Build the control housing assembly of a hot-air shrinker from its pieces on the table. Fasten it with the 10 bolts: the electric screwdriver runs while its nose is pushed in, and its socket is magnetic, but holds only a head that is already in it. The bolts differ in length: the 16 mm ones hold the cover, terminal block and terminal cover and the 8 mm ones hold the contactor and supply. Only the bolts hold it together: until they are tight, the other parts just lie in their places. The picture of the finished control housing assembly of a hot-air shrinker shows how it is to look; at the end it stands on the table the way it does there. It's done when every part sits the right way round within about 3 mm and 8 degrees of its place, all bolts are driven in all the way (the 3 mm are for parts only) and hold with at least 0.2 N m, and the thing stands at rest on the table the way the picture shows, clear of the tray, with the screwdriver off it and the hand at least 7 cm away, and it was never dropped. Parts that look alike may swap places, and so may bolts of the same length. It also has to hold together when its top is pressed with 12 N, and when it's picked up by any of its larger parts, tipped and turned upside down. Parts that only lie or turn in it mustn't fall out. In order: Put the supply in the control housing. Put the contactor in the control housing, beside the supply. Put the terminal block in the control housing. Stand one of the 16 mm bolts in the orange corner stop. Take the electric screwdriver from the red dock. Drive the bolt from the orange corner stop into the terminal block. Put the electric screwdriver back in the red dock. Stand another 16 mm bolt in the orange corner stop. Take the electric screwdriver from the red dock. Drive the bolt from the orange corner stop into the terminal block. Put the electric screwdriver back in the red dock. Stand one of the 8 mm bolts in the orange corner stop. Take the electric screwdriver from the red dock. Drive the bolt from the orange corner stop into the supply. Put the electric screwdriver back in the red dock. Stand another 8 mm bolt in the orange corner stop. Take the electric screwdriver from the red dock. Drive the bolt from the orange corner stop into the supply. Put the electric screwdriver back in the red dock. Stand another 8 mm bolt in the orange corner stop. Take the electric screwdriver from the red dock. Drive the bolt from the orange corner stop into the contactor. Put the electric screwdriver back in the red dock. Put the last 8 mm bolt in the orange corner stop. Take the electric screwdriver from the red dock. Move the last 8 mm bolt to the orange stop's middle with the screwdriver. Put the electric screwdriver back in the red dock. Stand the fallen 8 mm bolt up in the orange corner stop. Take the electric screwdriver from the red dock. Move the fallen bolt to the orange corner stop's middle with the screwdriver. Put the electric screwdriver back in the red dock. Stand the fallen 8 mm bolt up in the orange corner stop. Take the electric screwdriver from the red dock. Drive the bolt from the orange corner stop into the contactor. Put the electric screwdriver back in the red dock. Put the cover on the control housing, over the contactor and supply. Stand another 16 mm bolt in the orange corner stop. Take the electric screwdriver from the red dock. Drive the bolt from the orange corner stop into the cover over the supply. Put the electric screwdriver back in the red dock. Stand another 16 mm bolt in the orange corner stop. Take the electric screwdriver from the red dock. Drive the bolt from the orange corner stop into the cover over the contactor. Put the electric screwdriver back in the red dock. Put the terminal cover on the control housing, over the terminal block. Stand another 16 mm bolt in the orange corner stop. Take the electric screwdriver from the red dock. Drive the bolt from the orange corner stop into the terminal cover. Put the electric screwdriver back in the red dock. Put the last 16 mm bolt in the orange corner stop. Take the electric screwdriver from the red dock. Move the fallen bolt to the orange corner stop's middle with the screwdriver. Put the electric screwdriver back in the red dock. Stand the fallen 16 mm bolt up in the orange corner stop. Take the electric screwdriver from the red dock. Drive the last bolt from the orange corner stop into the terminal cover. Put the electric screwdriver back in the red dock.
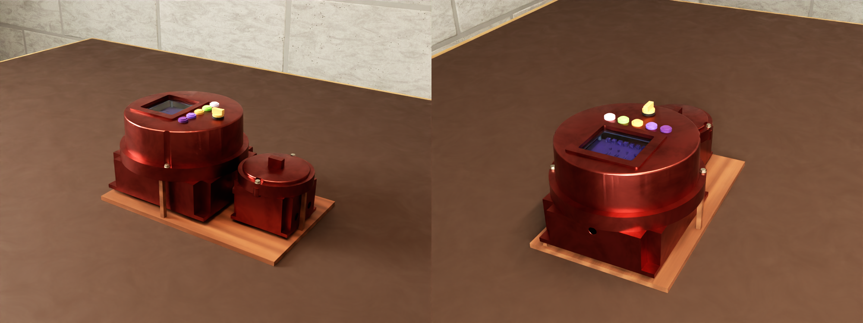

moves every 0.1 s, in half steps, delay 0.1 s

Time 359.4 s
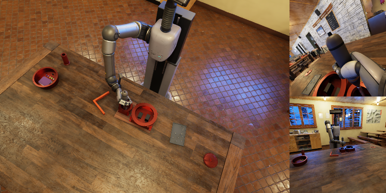C558 R503748390593521469468501405000t514543600i518547604m504544602r490542601e472671450

R501508502i499480490
R501508502r500499500
R501506502500500500500
Ri499480489
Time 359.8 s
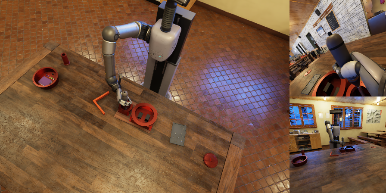C558 R503749390592522469468501405000t514543600i517547604m504544602r490542601e472672450

hold
hold
hold
R503506501
